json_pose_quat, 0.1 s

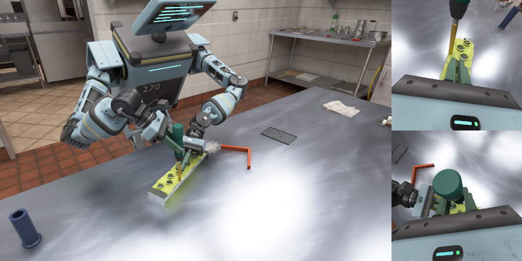R 612 -212 188, 46 55 -70, 77 -64 0, 29. L 571 -186 64, 45 -77 -45, -87 -50 0, 7. Base. Camera 1145 -542 601, -70 52 -49, 60 80 0
{"right": {"position": [0.612, -0.212, 0.188], "rotation": [0.165, -0.835, -0.391, -0.350], "gripper": 0.029}, "left": {"position": [0.571, -0.186, 0.064], "rotation": [0.260, 0.738, -0.426, 0.453], "gripper": 0.007}, "base": [0.000, 0.000, 0.000]}

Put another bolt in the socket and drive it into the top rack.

{"right": {"position": [0.614, -0.213, 0.182], "rotation": [0.162, -0.836, -0.391, -0.348], "gripper": 0.000}, "left": {"position": [0.571, -0.185, 0.060], "rotation": [0.258, 0.741, -0.427, 0.449], "gripper": 0.009}}
